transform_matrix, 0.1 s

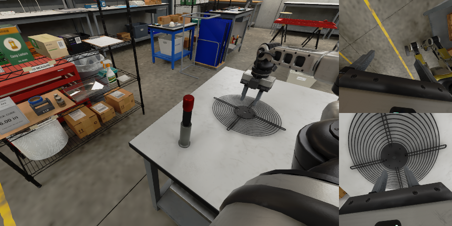R 310 -671 848, 0 0 -100, -99 -12 0, 45. L 351 299 1006, 0 0 -100, -50 -87 0, 110. Base. Head -39 40. Camera 107 -53 1227, 60 -48 -64, -62 -78 0
right matrix: 0.116 -0.993 -0.004 0.310 -0.993 -0.116 0.005 -0.671 -0.005 0.003 -1.000 0.848; gripper: 0.045
left matrix: 0.867 -0.498 -0.005 0.351 -0.498 -0.867 -0.001 0.299 -0.004 0.003 -1.000 1.006; gripper: 0.110
base: 0.000 0.000 0.000
head: -0.672 0.697

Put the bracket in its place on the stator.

right matrix: 0.116 -0.993 -0.004 0.310 -0.993 -0.116 0.005 -0.673 -0.005 0.003 -1.000 0.843
